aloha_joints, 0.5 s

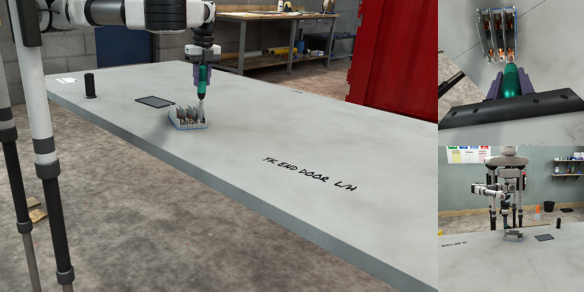R joints 76 93 -91 116 -87 88 -36, 657 -137 919, -1 1 -100, 97 -26 -1, 30. Torso joints 656. Base. Camera -194 -1081 1210, 65 65 -38, 72 -70 4
[1.328, 1.624, -1.592, 2.019, -1.518, 1.533, -0.623, 0.28, 0.656, 0.000, 0.000, 0.000]

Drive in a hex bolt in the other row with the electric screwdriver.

[1.324, 1.615, -1.605, 2.016, -1.529, 1.524, -0.621, 0.00, 0.656, 0.000, 0.000, 0.000]
